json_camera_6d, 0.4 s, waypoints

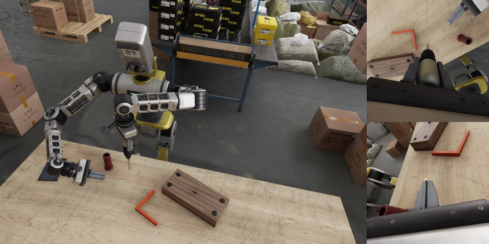R -385 260 1138, 83 31 47, 1 82 -57, 2. L -231 93 979, -9 75 66, -55 -59 59, 36. Base. Camera 1077, 7 -76 -65
{"right": {"position": [-0.385, 0.260, 1.138], "rotation": [0.563, -0.478, -0.675, 0.011, 0.821, -0.571], "gripper": 0.002}, "left": {"position": [-0.231, 0.093, 0.979], "rotation": [-0.832, 0.309, -0.460, -0.548, -0.590, 0.594], "gripper": 0.036}, "base": [0.000, 0.000, 0.000]}

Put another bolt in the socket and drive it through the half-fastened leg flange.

{"right": {"position": [-0.300, 0.260, 1.111], "rotation": [0.306, -0.731, -0.610, 0.141, 0.668, -0.731], "gripper": 0.000}, "left": {"position": [-0.248, 0.102, 0.983], "rotation": [-0.823, 0.322, -0.469, -0.564, -0.570, 0.598], "gripper": 0.026}, "base": [0.000, 0.000, 0.000]}
